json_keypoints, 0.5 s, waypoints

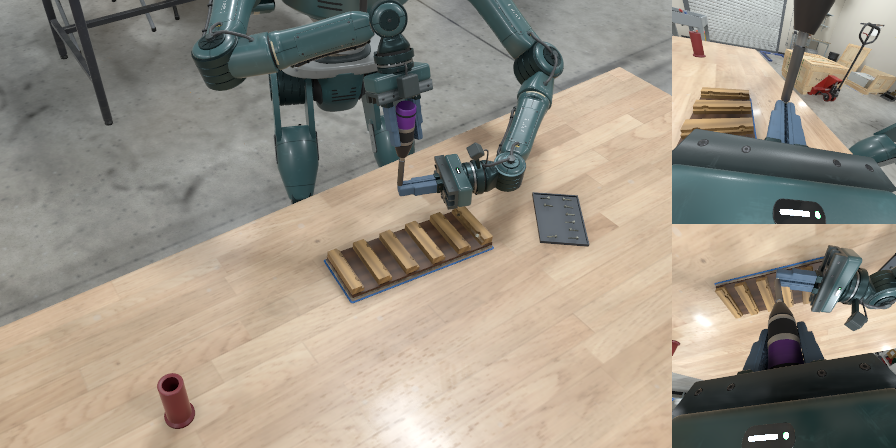R 487 0 230, 39 11 -91, -26 96 0, 36. L 481 9 98, -8 -99 -9, -100 8 -1, 2. Base. Camera 1403 -338 949, -70 16 -70, 22 98 1
{"right": {"points": [440.5, -13.4, 340.2, 494.6, -27.4, 230.4, 479.8, 26.9, 230.5]}, "left": {"points": [490.7, 127.7, 108.5, 470.1, 9.4, 97.8, 492.3, 7.7, 98.0]}, "base": [0.0, 0.0, 0.000]}

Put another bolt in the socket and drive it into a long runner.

{"right": {"points": [440.8, -13.0, 342.3, 489.8, -9.9, 232.4, 484.6, 9.4, 232.5]}, "left": {"points": [490.5, 128.3, 109.1, 468.5, 10.0, 99.7, 493.7, 8.0, 99.7]}, "base": [0.0, 0.4, 0.000]}
